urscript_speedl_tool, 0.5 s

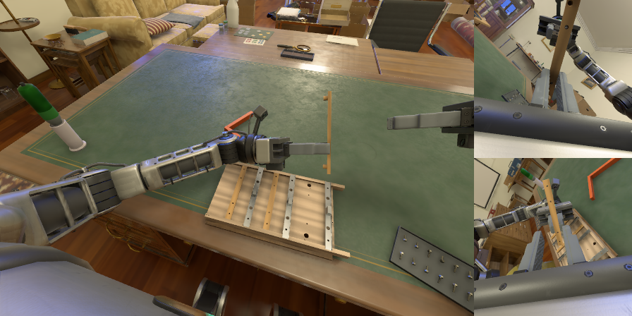R 271 215 257, -90 35 27, 43 60 67, 29. L 169 283 263, 91 -31 -28, -42 -61 -67, 12. Base. Head 17 50. Camera 461, 0 77 64, 100 0 0

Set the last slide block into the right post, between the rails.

speedl(in_tool([-0.002, 0.000, 0.077, 0.00, 0.00, 0.00]), a=5) # right
rq_move(189) # right
speedl(in_tool([-0.003, 0.003, 0.011, -0.02, 0.02, -0.01]), a=5) # left
rq_move(255) # left
set_base([0.000, 0.000, 0.000])
set_head([0.00, 0.00])
